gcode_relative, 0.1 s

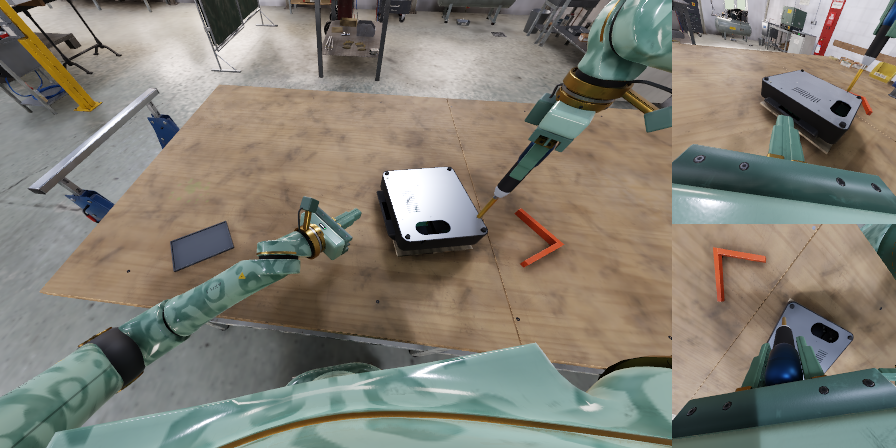R 433 -406 244, -2 -1 -100, -61 79 1, 35. L 469 -102 106, 54 -80 -25, -83 -56 0, 0. Base. Head -9 56. Camera 166 -11 530, 55 -9 -83, -15 -99 0

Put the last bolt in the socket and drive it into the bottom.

T1 G91 G1 X0.9 Y-0.1 Z-1.4 A0.0 B0.0 C0.0 S0.0
